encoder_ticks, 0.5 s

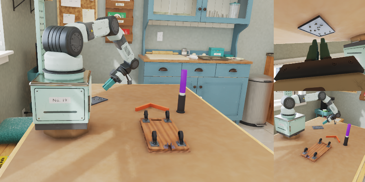R joints -62 75 -10 63 -144 -89 17, 171 427 80, -71 -25 -66, 37 -93 -4, 11. Camera 144 -1026 453, 14 95 -26, 99 -14 4
1339,2904,1934,2761,413,1040,2240,11

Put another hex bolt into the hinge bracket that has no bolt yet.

1300,2967,1944,2681,417,1004,2288,11
